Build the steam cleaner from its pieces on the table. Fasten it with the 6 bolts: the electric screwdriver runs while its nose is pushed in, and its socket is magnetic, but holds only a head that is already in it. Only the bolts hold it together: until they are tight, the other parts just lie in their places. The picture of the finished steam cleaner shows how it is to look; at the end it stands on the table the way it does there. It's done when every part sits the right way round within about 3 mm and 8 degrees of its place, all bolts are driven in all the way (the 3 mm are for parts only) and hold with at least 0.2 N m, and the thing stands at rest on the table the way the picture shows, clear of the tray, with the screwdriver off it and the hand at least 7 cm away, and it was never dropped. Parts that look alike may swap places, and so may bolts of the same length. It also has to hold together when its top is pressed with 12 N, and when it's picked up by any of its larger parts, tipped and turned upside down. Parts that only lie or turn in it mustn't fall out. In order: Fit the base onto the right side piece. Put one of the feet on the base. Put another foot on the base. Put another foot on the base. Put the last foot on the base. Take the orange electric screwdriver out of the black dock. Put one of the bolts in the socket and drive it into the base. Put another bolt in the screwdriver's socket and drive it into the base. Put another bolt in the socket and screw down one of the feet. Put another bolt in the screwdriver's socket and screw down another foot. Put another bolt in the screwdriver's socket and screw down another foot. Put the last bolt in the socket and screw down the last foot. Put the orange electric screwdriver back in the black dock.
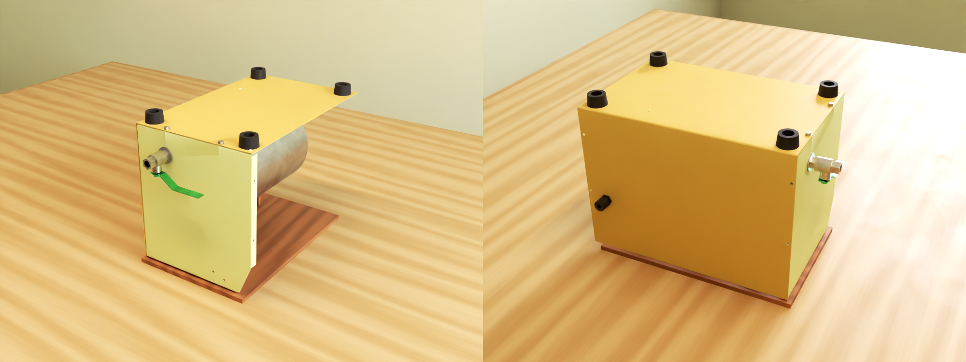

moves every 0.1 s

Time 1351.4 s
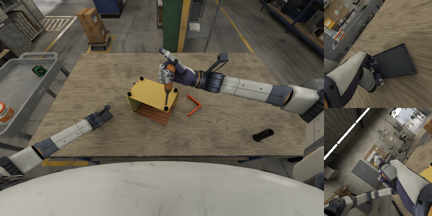C558 R495571323421484440442486580000t566595579i522534570m505530564r489528562l472541573e618574294 L392684332496600502587505451005t517468606i518439608m506457574r490460566l479461560e376604253 E500558

L490502504
L490502504
L491501505
L494500504
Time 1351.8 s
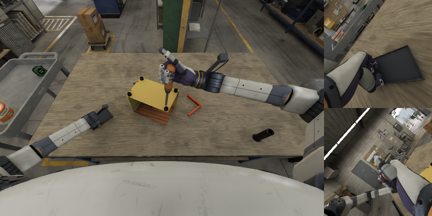C558 R495571323421484440442486580000t566595579i522534570m505530564r489528562l472541573e618574294 L388685334496600502587504451006t517468607i518439608m506457574r490460566l479461560e376604253 E500558

L497501502
hold
Lt500499500
hold
